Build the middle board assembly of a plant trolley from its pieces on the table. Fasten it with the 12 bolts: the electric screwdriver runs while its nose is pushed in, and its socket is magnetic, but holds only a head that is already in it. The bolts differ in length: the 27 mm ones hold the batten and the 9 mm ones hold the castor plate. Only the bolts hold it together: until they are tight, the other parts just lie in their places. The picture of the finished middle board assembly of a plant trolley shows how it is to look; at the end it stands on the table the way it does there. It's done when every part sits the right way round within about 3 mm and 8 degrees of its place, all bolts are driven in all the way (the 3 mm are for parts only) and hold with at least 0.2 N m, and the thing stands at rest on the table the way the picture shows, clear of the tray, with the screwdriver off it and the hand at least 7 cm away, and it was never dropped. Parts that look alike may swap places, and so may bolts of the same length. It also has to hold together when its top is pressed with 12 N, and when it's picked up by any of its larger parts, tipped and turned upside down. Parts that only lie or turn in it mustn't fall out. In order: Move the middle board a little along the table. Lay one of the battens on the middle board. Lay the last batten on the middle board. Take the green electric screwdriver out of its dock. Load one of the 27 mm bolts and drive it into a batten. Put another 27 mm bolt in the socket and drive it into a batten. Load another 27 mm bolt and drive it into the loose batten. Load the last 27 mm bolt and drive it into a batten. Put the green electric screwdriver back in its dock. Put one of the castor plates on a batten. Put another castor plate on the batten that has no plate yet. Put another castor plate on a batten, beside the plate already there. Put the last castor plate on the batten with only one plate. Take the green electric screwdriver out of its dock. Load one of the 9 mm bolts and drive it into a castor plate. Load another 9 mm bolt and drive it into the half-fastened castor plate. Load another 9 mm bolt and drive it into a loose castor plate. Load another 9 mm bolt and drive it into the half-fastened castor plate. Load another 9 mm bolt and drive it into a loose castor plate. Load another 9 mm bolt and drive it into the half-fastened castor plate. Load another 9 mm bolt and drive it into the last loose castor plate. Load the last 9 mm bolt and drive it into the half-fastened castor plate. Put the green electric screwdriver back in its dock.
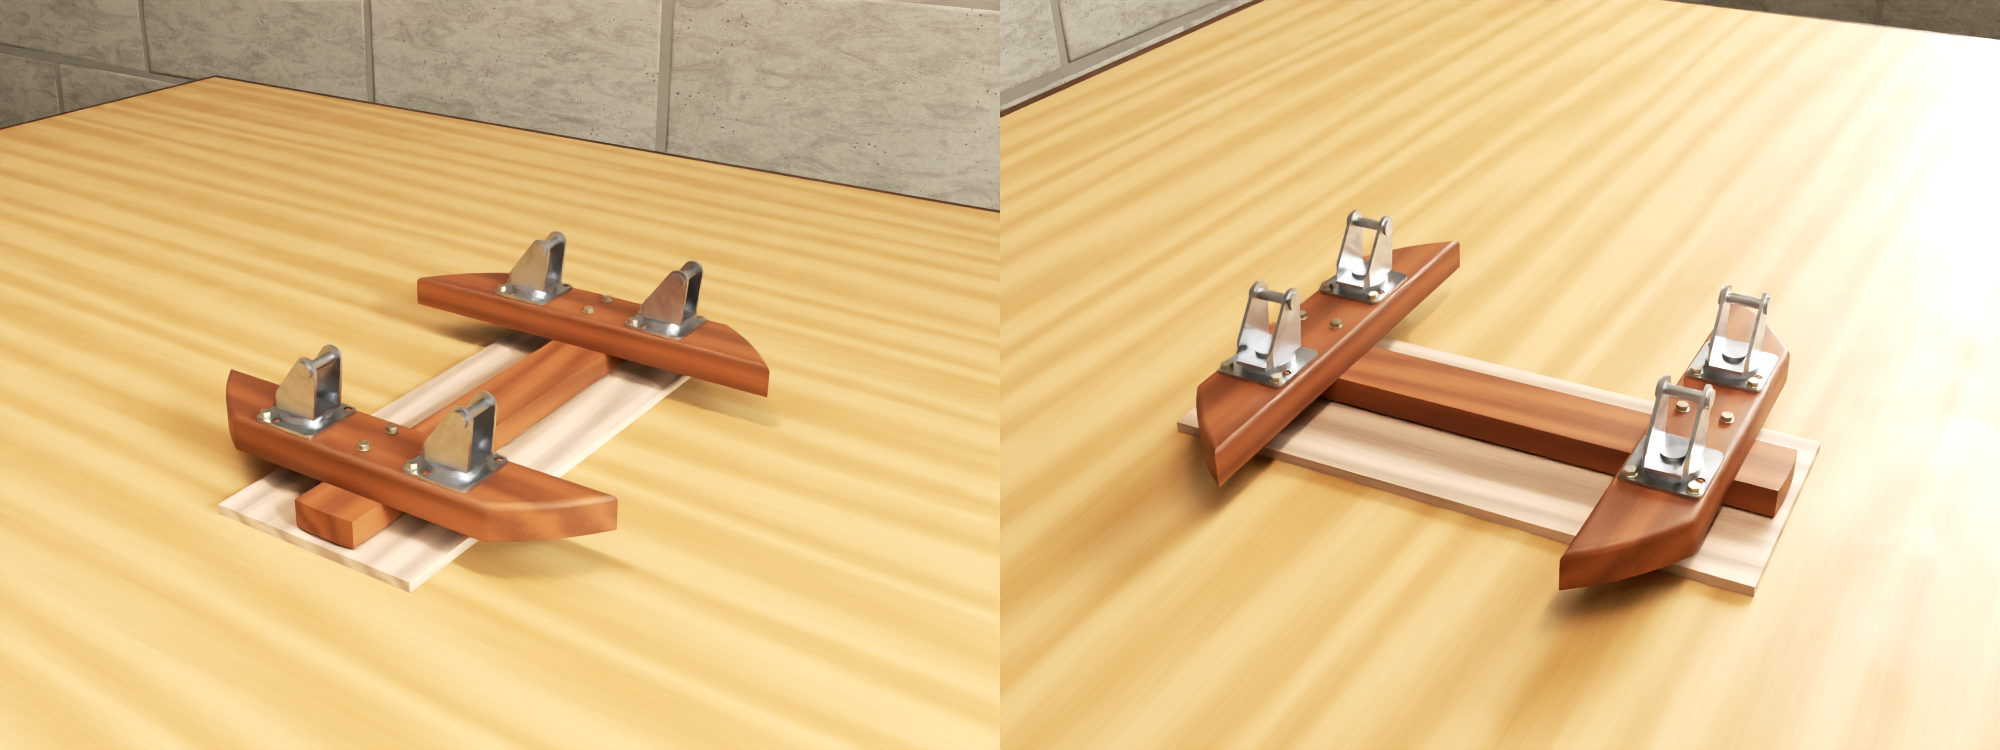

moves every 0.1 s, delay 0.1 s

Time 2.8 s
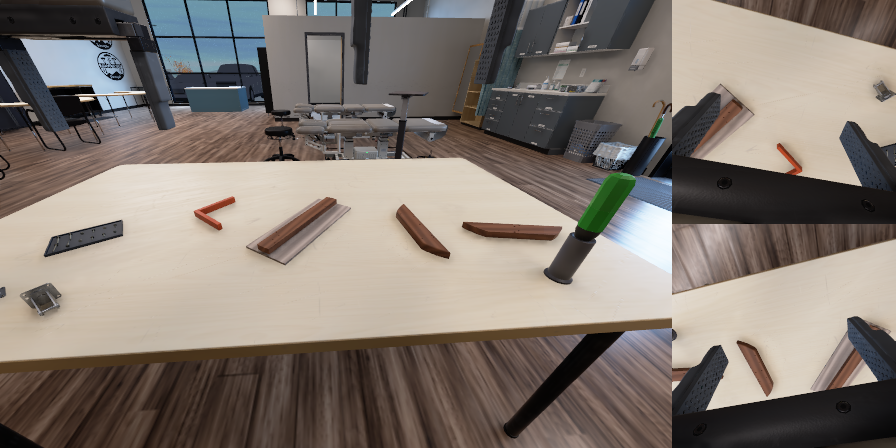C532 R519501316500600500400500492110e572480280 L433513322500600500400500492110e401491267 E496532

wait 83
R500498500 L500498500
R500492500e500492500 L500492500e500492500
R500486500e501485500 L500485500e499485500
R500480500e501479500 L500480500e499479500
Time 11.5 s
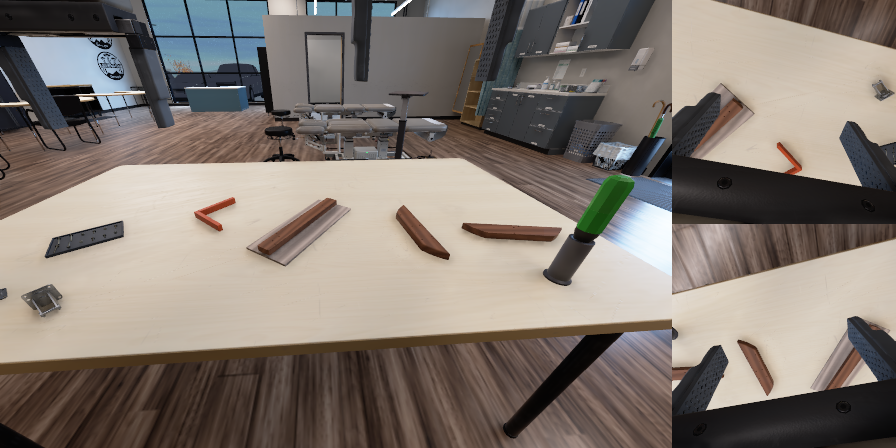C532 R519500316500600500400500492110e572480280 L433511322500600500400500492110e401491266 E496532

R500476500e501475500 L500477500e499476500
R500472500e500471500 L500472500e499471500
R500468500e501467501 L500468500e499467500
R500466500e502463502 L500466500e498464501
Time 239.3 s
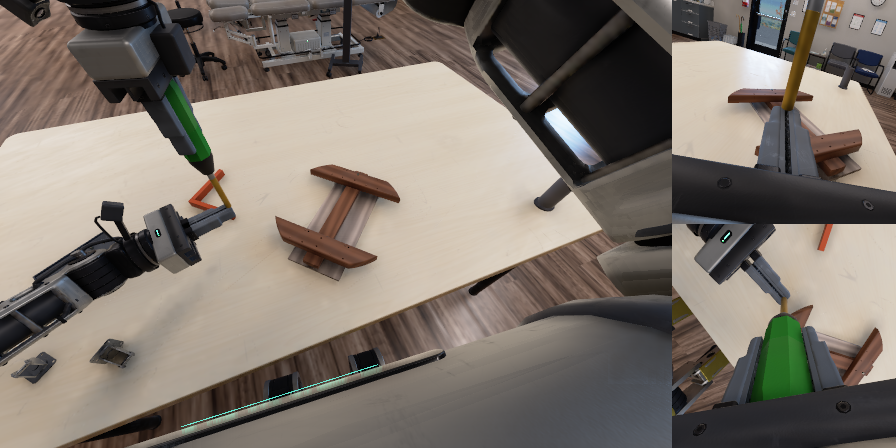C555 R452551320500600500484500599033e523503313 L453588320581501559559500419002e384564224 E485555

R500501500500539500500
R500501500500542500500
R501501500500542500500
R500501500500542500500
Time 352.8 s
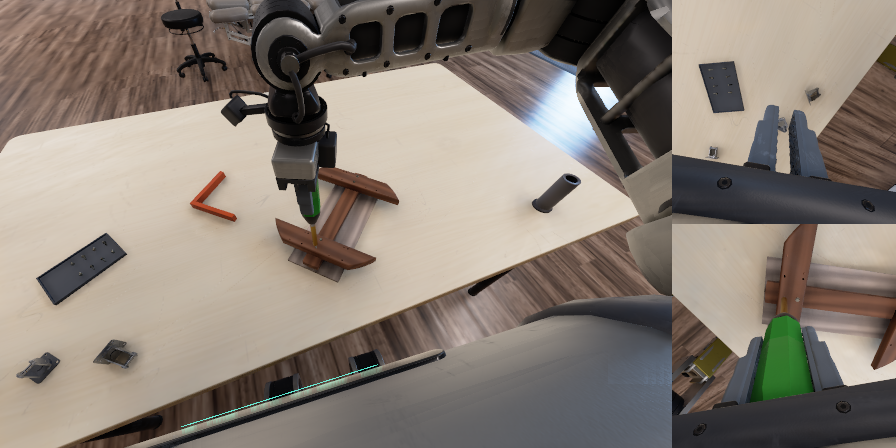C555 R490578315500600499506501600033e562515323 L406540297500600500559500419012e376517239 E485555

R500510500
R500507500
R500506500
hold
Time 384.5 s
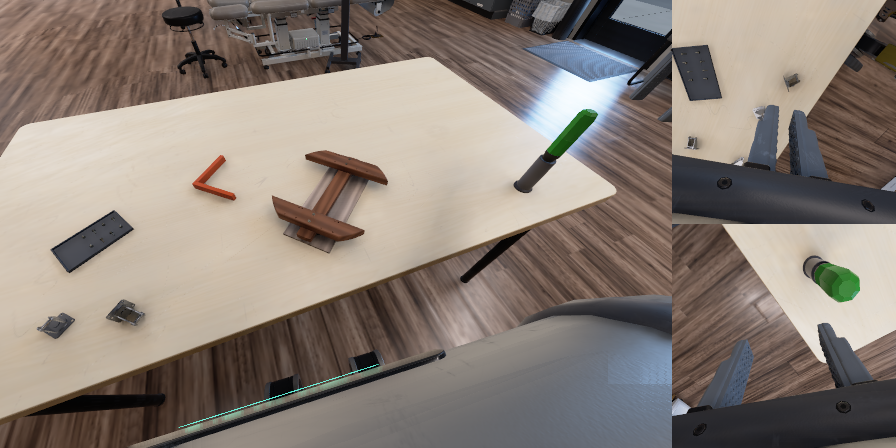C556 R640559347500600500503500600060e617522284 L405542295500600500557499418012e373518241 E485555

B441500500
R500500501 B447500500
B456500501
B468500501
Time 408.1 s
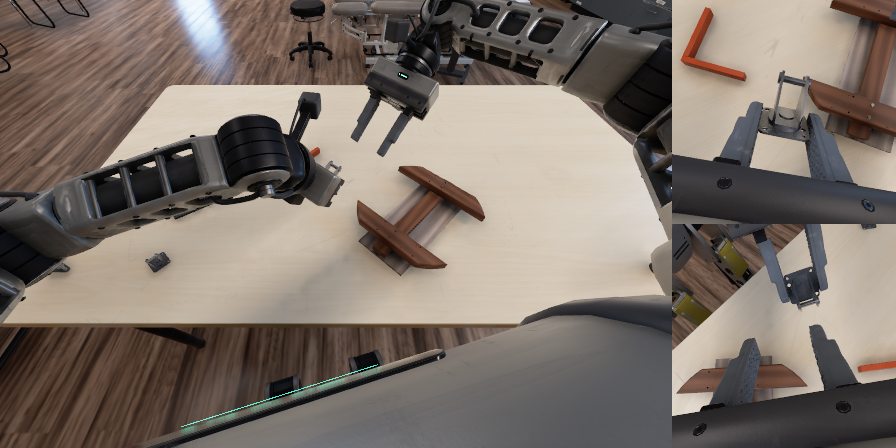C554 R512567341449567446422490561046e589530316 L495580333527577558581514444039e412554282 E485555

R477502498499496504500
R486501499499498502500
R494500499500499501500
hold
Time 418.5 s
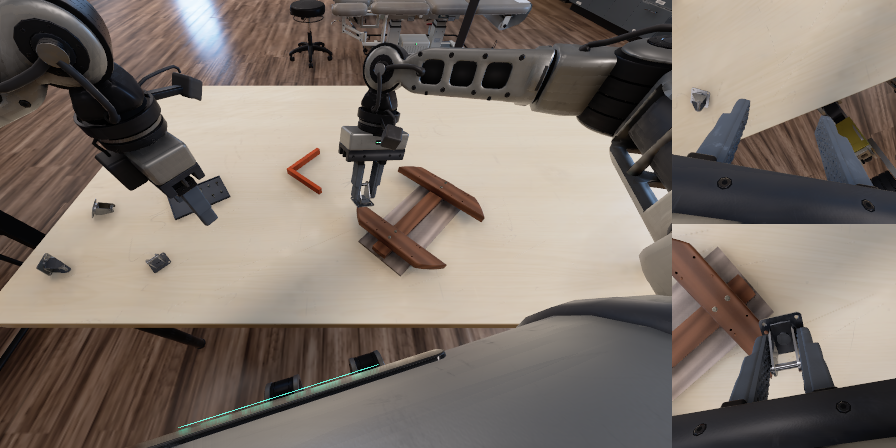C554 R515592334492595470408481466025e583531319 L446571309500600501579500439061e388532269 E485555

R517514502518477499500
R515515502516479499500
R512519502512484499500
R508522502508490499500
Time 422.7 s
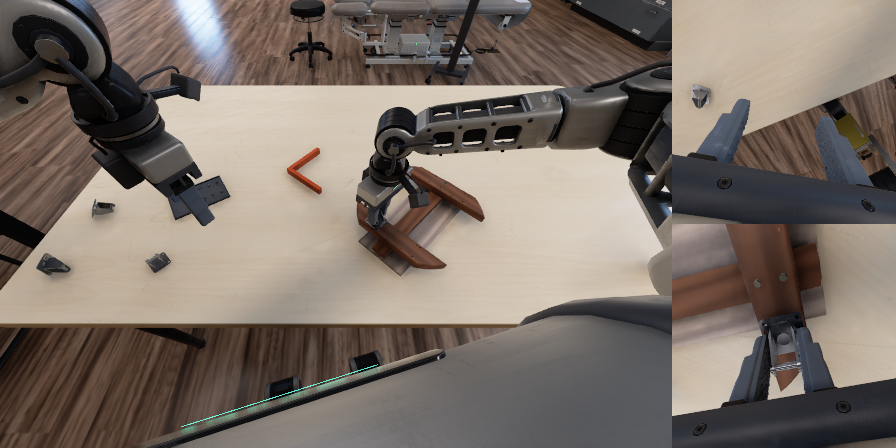C554 R524611335500600500429500429025e590536315 L446571309500600500579500439061e388531269 E485555

R500502500
hold
R500501500
hold
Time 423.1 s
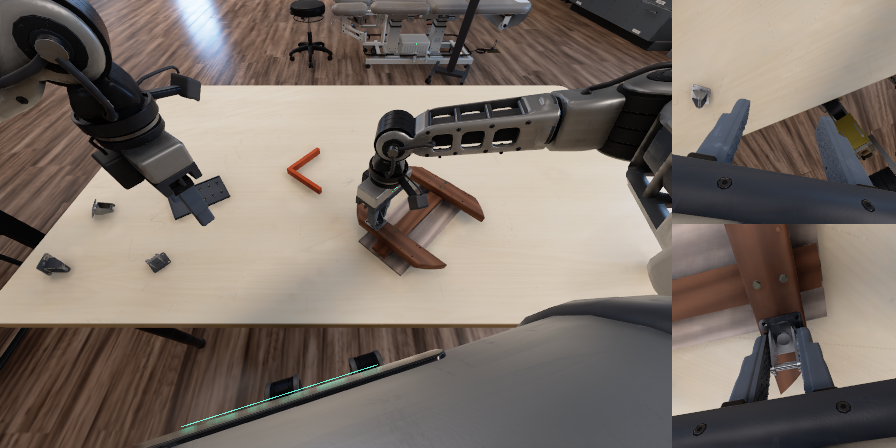C554 R524612335500600500429500429025e590537315 L446571309500600500579500439061e388531269 E485555

R500500499
hold
R501500500
R501501500
R500502500
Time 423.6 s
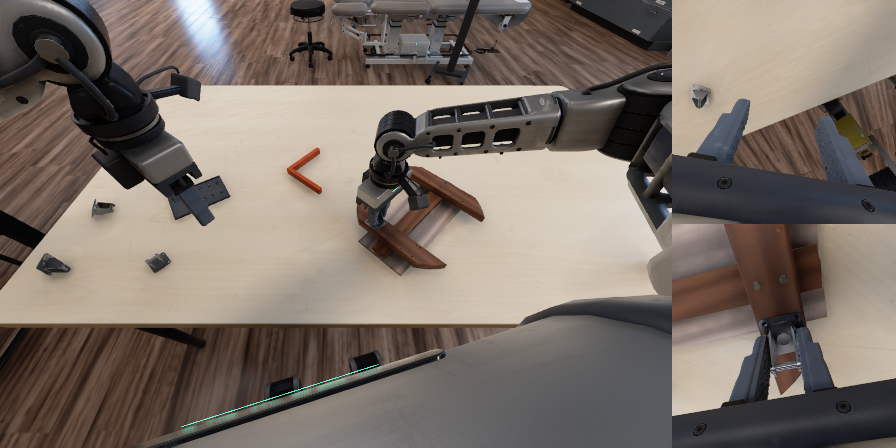C554 R524612335500600500429500429025e590537315 L446571309500600500579500439061e388531269 E485555

hold
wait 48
E502499
E518491
E545477
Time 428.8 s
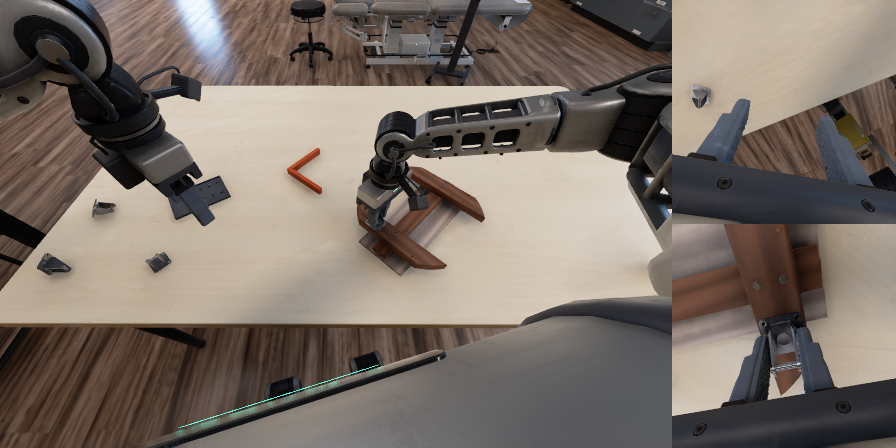C554 R524612335500600500429500430025e590537315 L446571309500600500579500439061e388531269 E485555

E569465
E575462
E558471
hold
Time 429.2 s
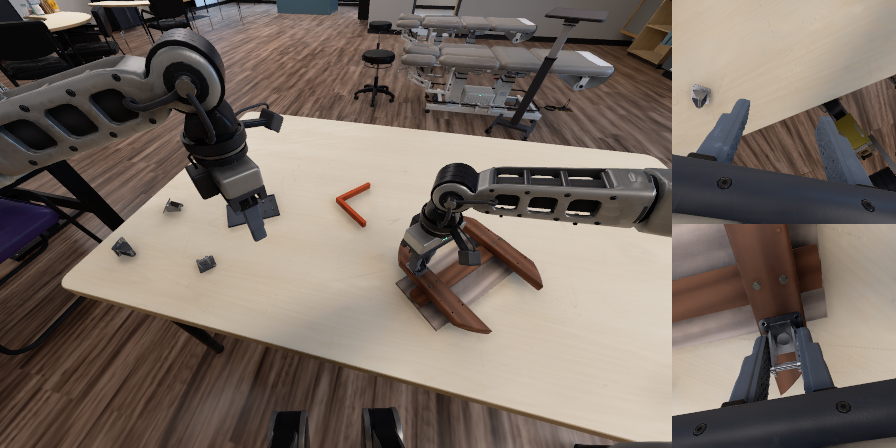C548 R546615324500600500414500448025e606539289 L464573317500600500562500422061e399533292 E501547

hold
hold
hold
hold
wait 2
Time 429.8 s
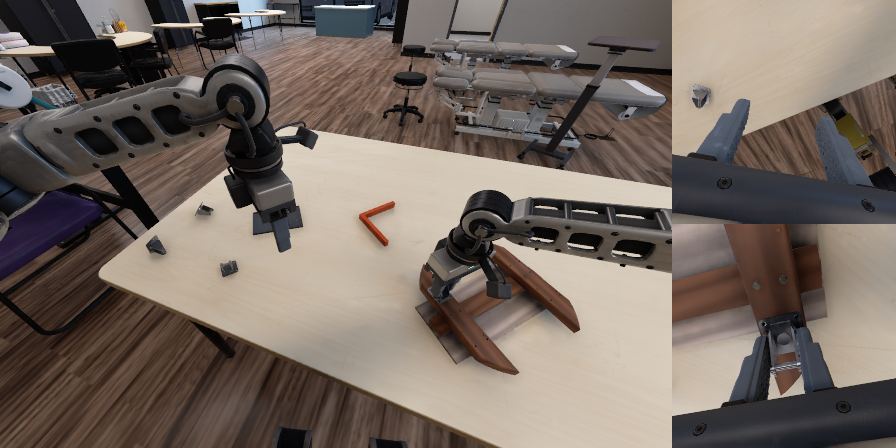C545 R557618316500600500409500458025e612542274 L475576319500600500553500415061e407536301 E505545

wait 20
R500501500500500500516
hold
hold
hold
R500499500 L498501500500500500503
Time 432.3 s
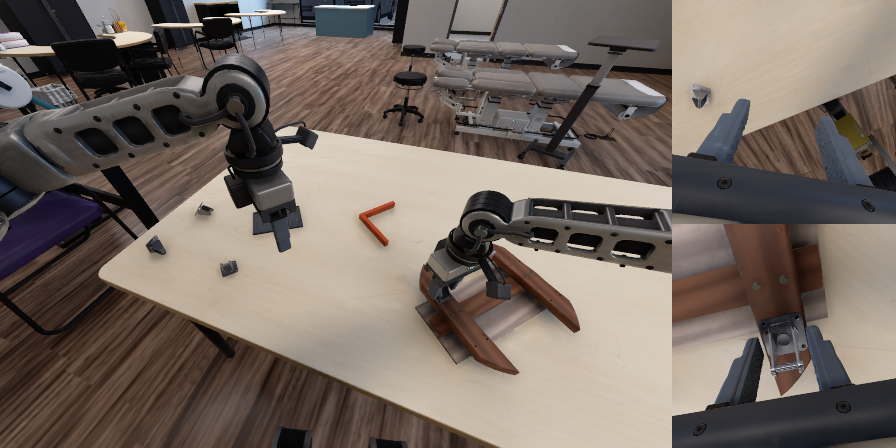C545 R557618316500600500409500458041e612542274 L475576319500600500553500415061e407536301 E505545

R500496500 L493503502500501501500
R500491500 L485505506500503501496
R500484500 L475509510500505501500
R499479500 L466513512500507502500
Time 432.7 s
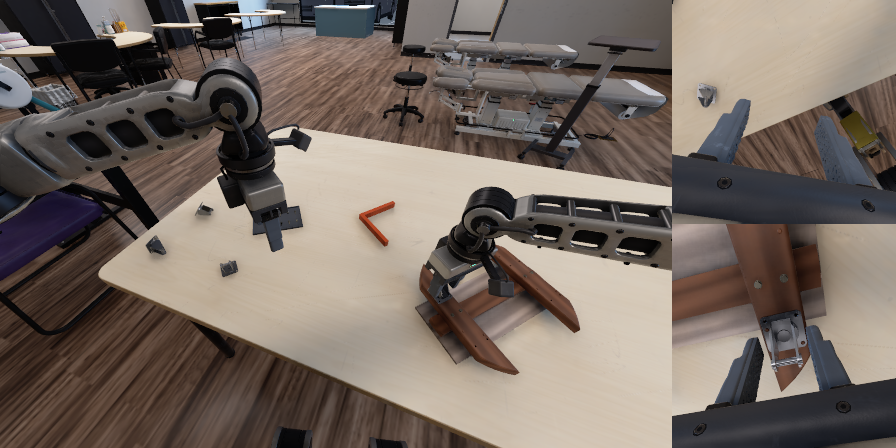C545 R557615316500600500409500458041e613541274 L471578320499600500550500414060e404536299 E505545

R499477500 L458516515500509502500
R500479500 L454517518499511503500
R501484500 L451517518499511503500
R501490500 L451518518500511503500
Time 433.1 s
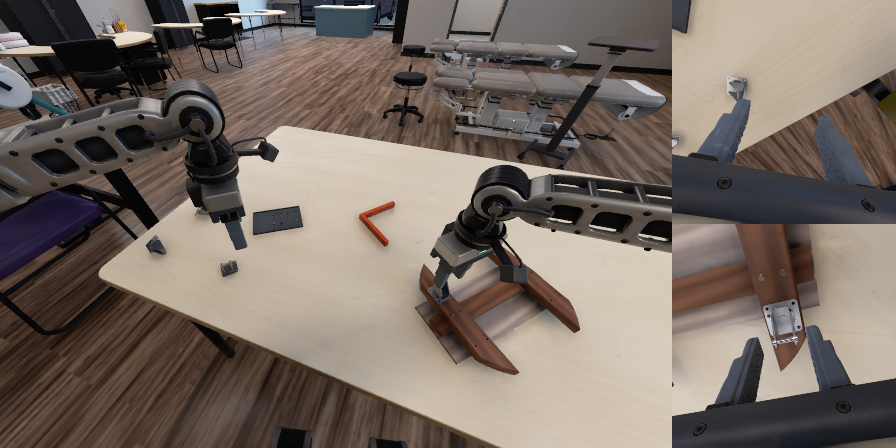C545 R557605316500600500409500458041e614537273 L450586328495600499536501407060e392539289 E505545

R500496500 L451518518500511503500
L451518518500511503500
L452517519500511503500
L452518519500511503500
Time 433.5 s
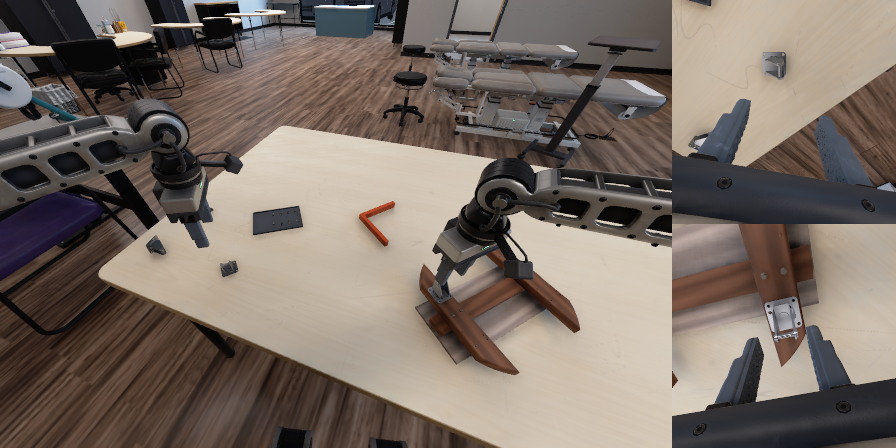C545 R557604316500600500409500458041e614537273 L428593336491600500520502402060e386540282 E505545

L452518519500511503500
L452518518500511503500
L452518519500511503500
L452518519500510503500
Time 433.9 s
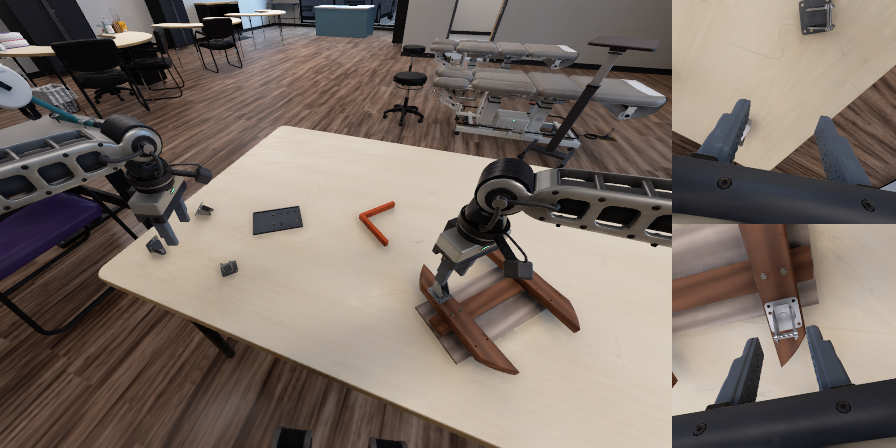C545 R557604316500600500409500458041e614537273 L410600343487599501506502400060e384540279 E505545

L452518518500510503500
L453518518500511503500
L455519517500511503500
L461521515500509502500
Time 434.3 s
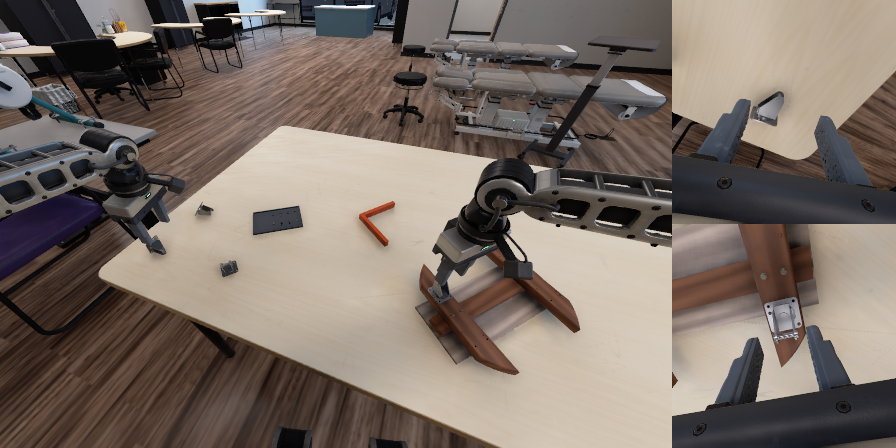C545 R557604316500600500409500458041e614537273 L389608351484599503490501400060e385542279 E505545

L471520512500506502500
L482518509500505502500
L491514505
L497509502
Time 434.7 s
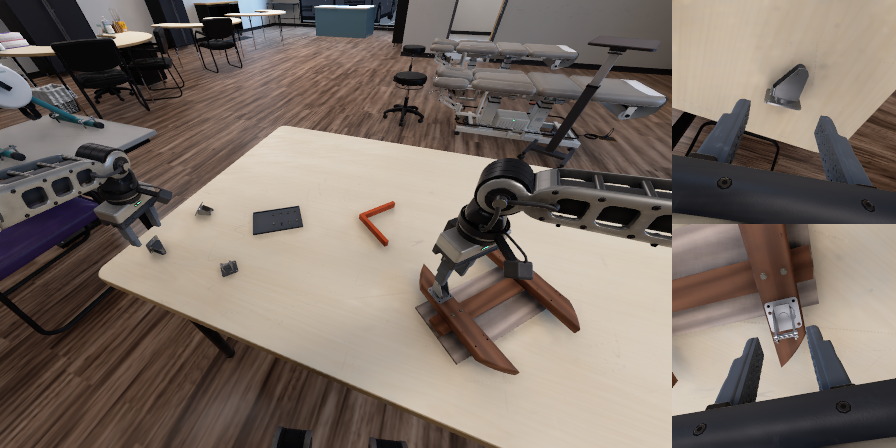C545 R557604316500600500409500458041e614537273 L377617356481598503481500402060e389546284 E505545

L500504500
hold
hold
hold
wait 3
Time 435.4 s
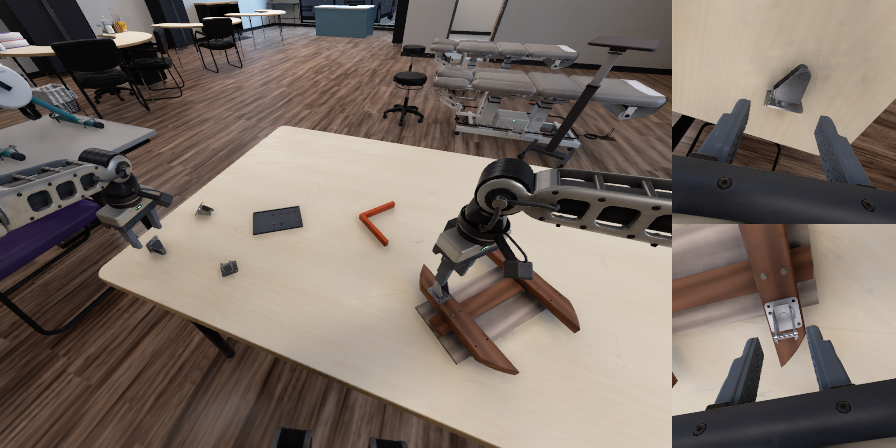C545 R557604316500600500409500458041e614537273 L377618356481598504481500402060e389547284 E505545

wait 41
L500502500
L499505501
L498510501
L497515500
L497517500
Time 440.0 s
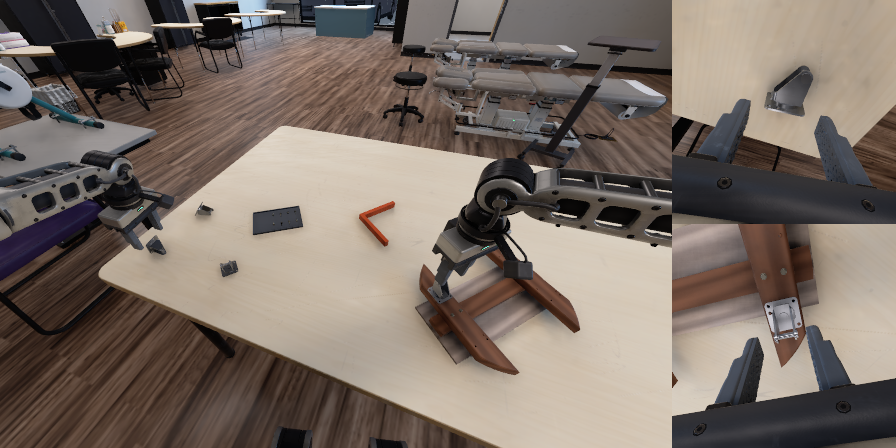C545 R557604316500600500409500458041e614537273 L377620356481598504481500402060e390548284 E505545

L497518501
L497515501500501500500
L498510501
L499505500
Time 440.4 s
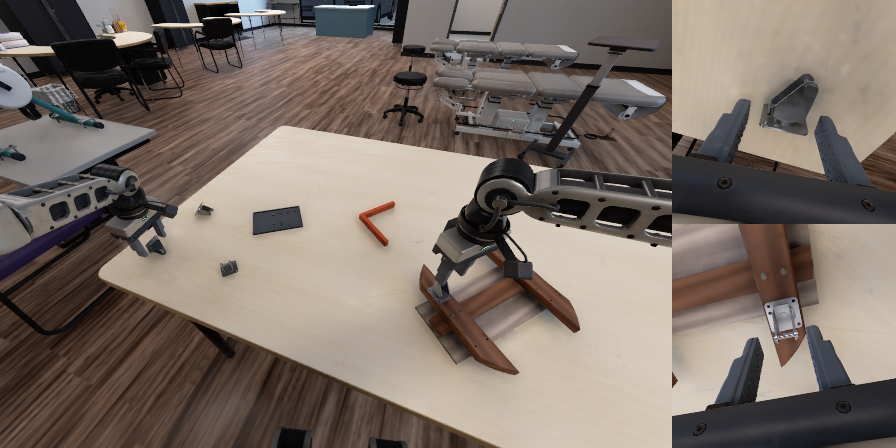C545 R557604316500600500409500458041e614537273 L375628356481598504480500402060e392551286 E505545

L500502500501500500460
L500501500501500500460
L500501500500500500460
L500501500500500500490
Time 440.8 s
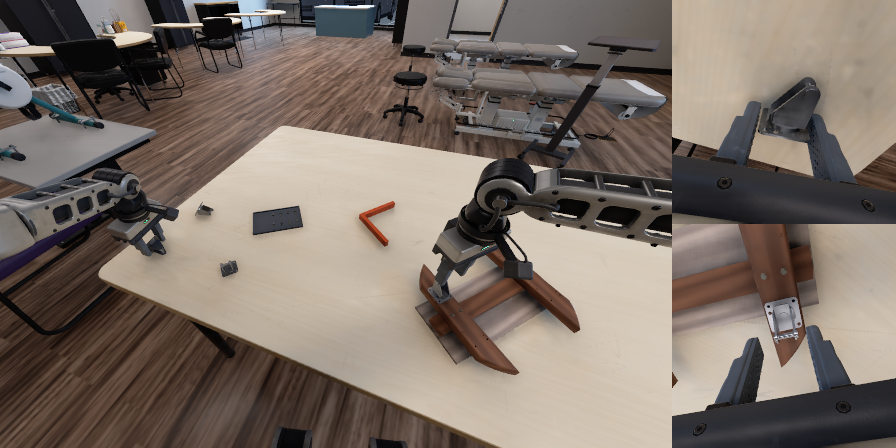C545 R557604316500600500409500458041e614537273 L375629356481598504480501402039e392552286 E505545

L500501500500500500490
L500501500500500500490
hold
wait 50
R497498501499501502505 L500499500
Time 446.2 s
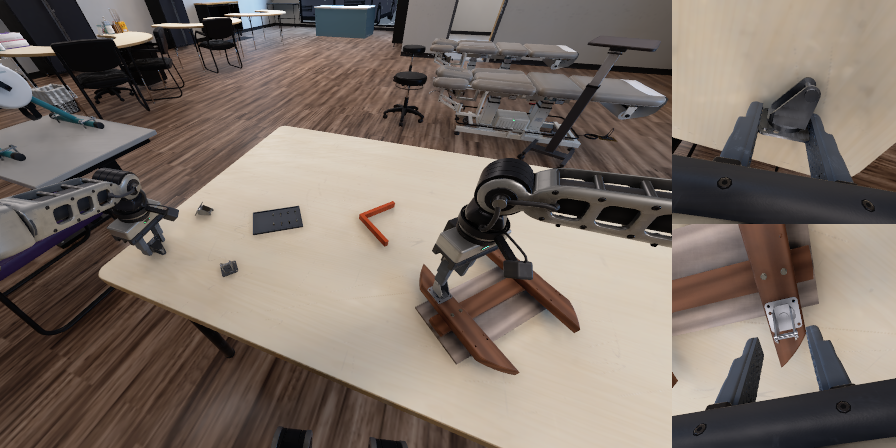C545 R557604316500600500409500458041e614537273 L375629356481598504480501402039e392552286 E505545

R492496502499503504500 L499494500
R483492502498506507500 L500486500
R474488503496509511500 L501478500
R464484505495512515500 L506473499499500498500
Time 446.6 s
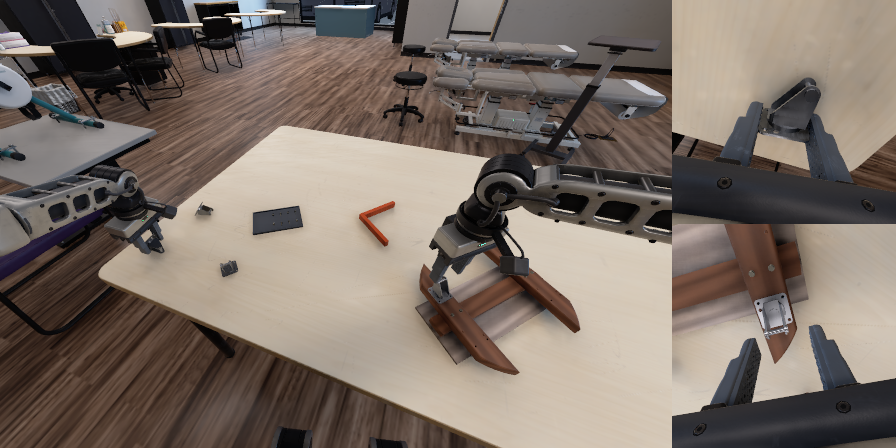C545 R552602316492600498407492464046e613537275 L376625356481598504480501402039e391549285 E505545

R456480507495515518500e491500510 L514471497498500497500
R453478508494516519500 L526474493497500495500
R453477508494516520500 L537479490496499492500
R452477508494516520500 L546483488495499490500
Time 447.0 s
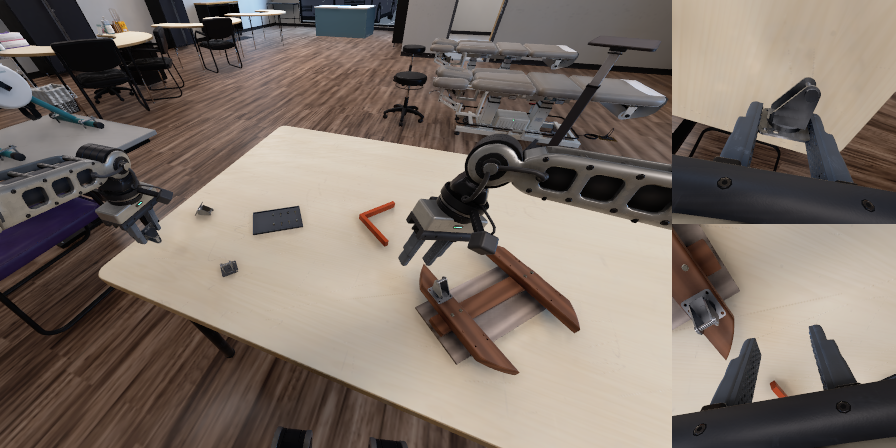C545 R533593319465594494407465487046e609538279 L384614354487599501480499402039e387545282 E505545

R453476509494517520500 L552485487494500489500
R453476509494517520500 L554486486494500488500e499495502
R454476509494517520500e491507507 L555487486494499488500
R457477509495515519500 L555487485494499488500e503499504
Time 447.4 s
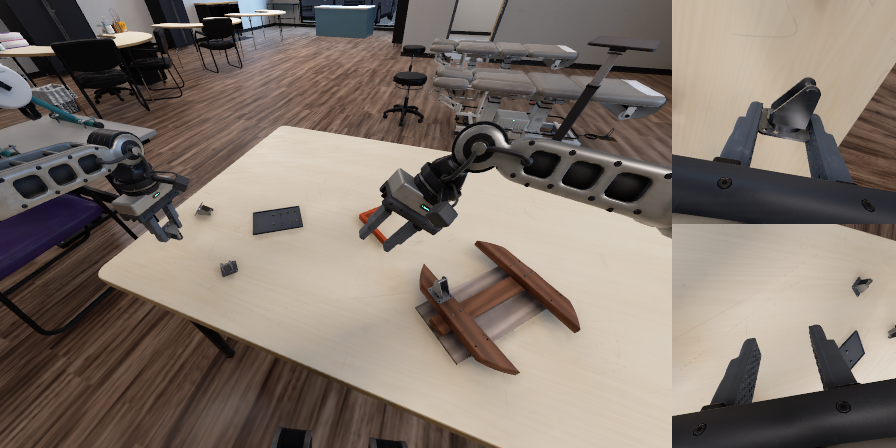C545 R515584323442581497419442510046e606541282 L403608349501600495480495402039e387543282 E505545

R462479509496513517500 L556486486494500488500
R470486507496511513500 L555488486494500488500
R480489505498508509500 L556486487494499488500
R489494502499504506500 L555486486494499488500
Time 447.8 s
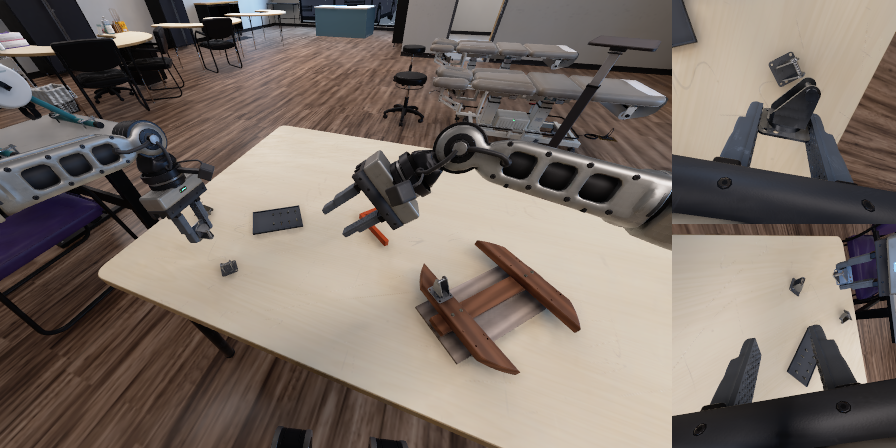C545 R499575327424565505439426530046e601544285 L426602343518597486480490403039e389543284 E505545

R496498501 L555486487494500489500
R499500501 L554486487494500488500
R500500500 L554485486494500488500
L554484486495499488500
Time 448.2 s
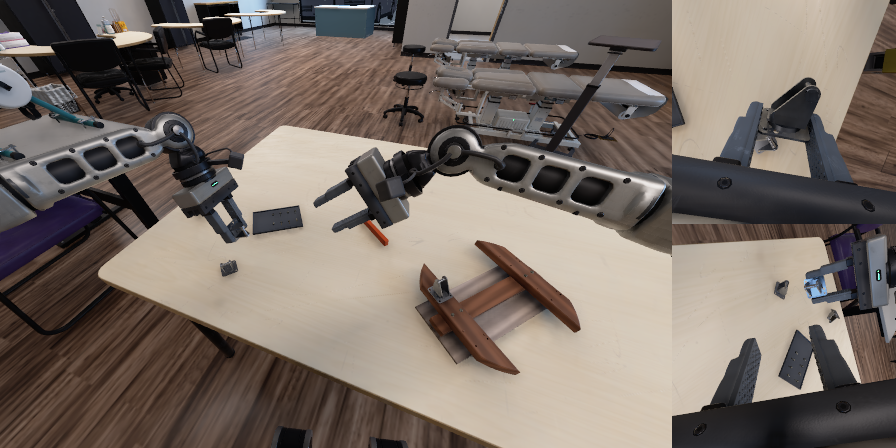C545 R496573327421561508445423533046e600545285 L450596337534591478478485404039e393545288 E505545

L554484486495499489500e513503511
L550485487495500489500
L544487489495500490500
L535490492496500492500
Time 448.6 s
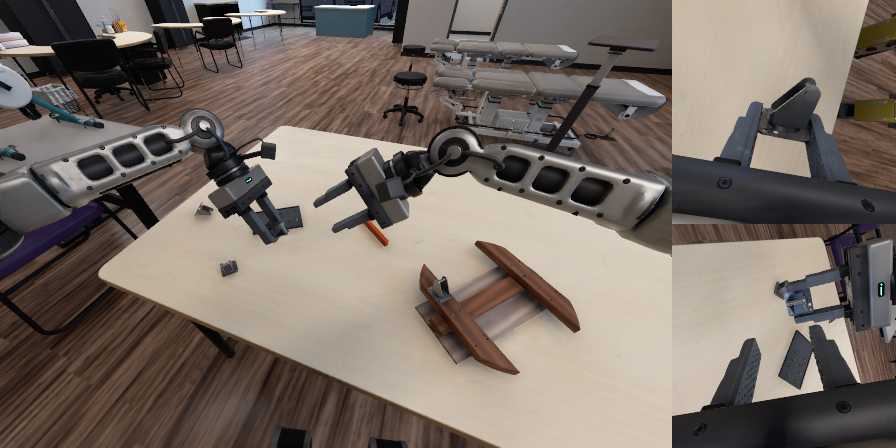C545 R496574327421561508444423532046e600545285 L475589330550581470475481405039e400548294 E505545

L525493494498500495500
L514496496499500497500
hold
hold
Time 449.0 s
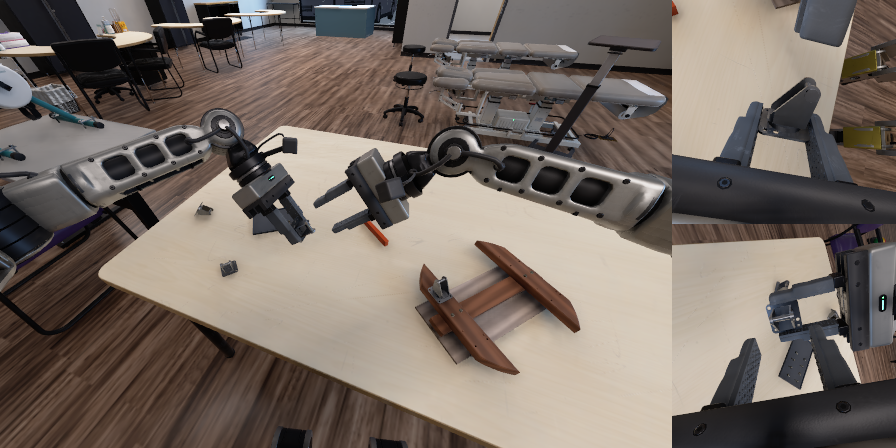C545 R496574327421561508444423532046e600545285 L484586328555577468474479406039e402549296 E505545

hold
hold
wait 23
R499501500
R497502500
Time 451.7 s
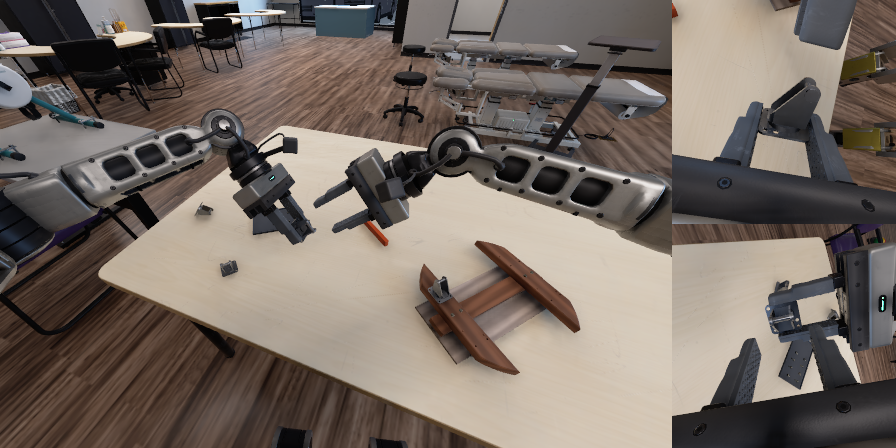C545 R496574327421561508444423532046e600545285 L485586328555577468474479406039e402549296 E505545

R494505501
R491508501
R488510501
R485511502
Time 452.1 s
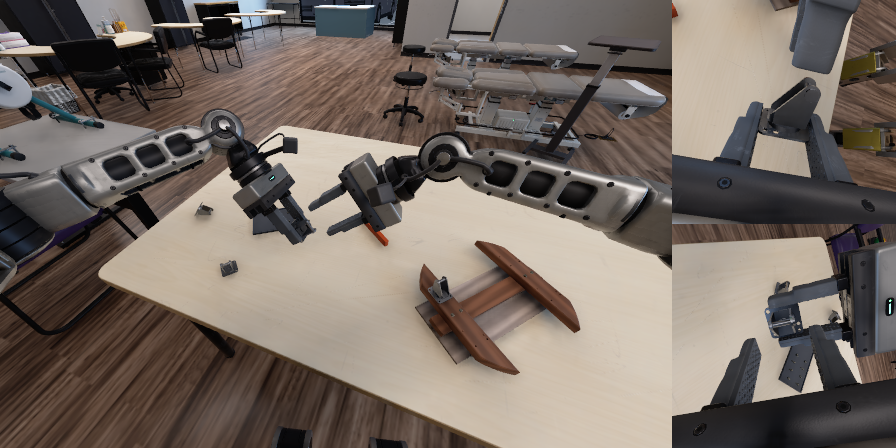C545 R492577327421561507444423532046e598546287 L485586328555577468474479406039e402549296 E505545

R485511502
R486511501
R489508501e493500505
R493505501
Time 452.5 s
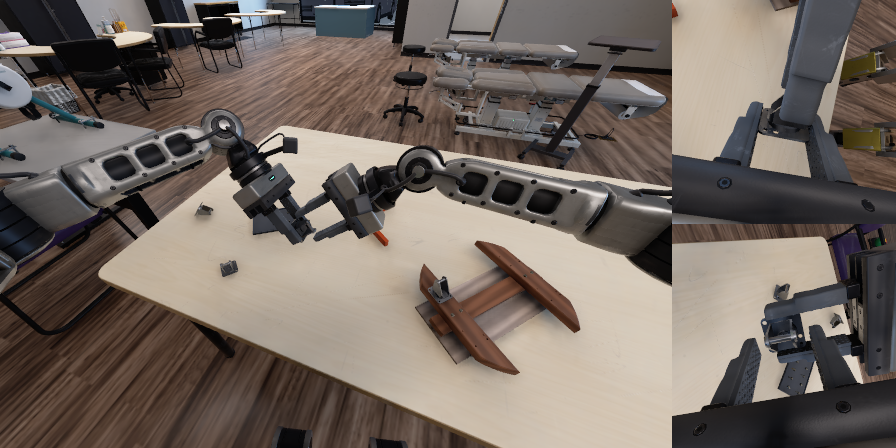C545 R486581328421561507444423532046e593548289 L485586328555577468474479406039e402549296 E505545

R496502501
R498502500
R499502500500501500460
R499501500500501500460
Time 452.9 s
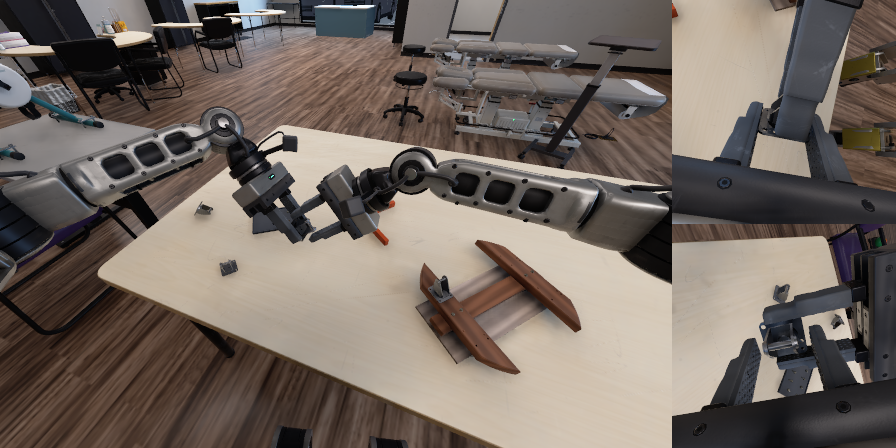C545 R485582328421561508444423532046e592547290 L485586328555577468474479406039e402549296 E505545

R499500500500500500460
hold
R500500500
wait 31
L500500500500500500522
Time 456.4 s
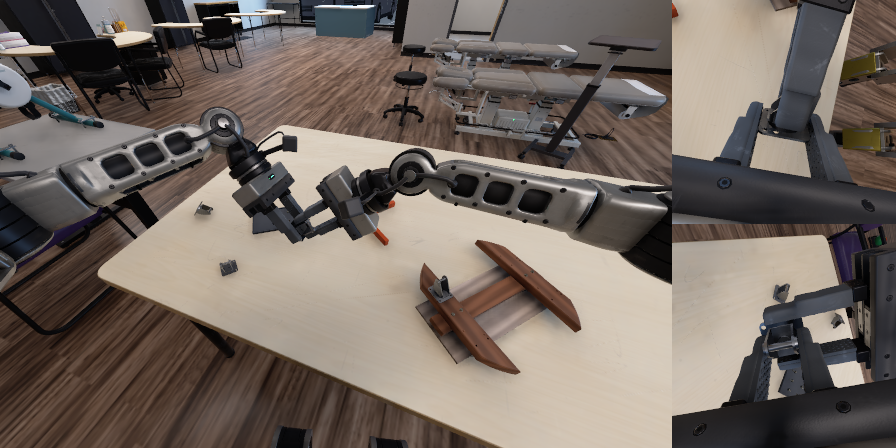C545 R485582328421561508445423533025e592547290 L484586328555577468474479406039e402549296 E505545

hold
hold
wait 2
L499497501
L496494503
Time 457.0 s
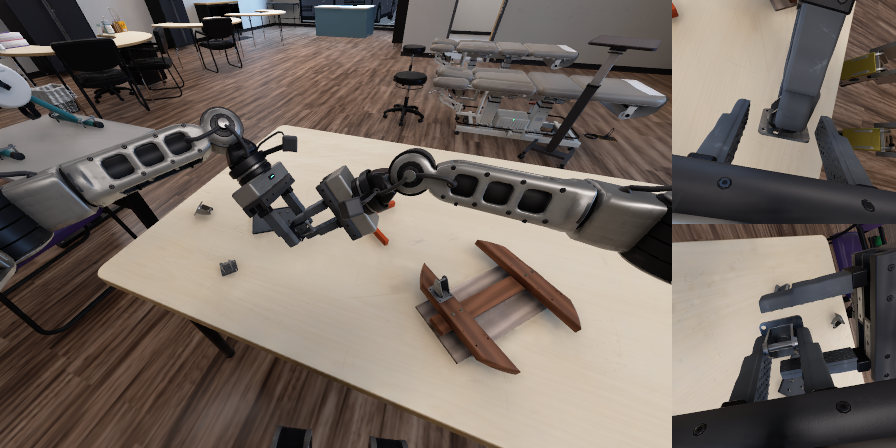C545 R485582328421561508445423533025e592547290 L484586328555577468474479406061e402549296 E505545

L492489505
L489485506
R501500500 L488483507
R503500500500502500500 L487483507
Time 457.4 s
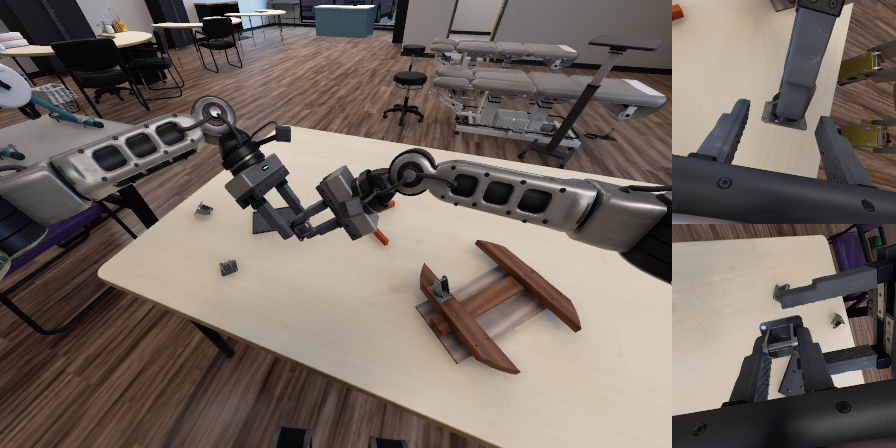C545 R484582328421561508445423533025e592547290 L481580330555577468474479406061e401546295 E505545

R511501502497506499500 L490487506
R520503503495510498500 L494491504
R532506505492516498500 L497496502
R542508506489521497500
